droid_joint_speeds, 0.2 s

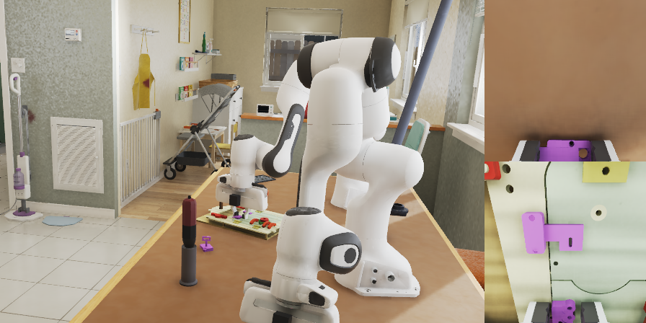R joints 56 31 -12 127 16 23 -35, 458 5 35, 0 0 -100, -92 39 0, 25. L joints -57 26 -14 150 -37 -10 -139, 242 755 18, 7 20 -98, -96 27 -1, 40. Camera 208 1623 590, 15 -96 -22, -99 -16 4

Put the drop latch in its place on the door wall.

[0.01, -0.02, -0.01, 0.01, -0.01, 0.01, 0.01, 0.69, -0.02, -0.03, 0.02, 0.01, -0.01, 0.02, 0.00, 0.63]
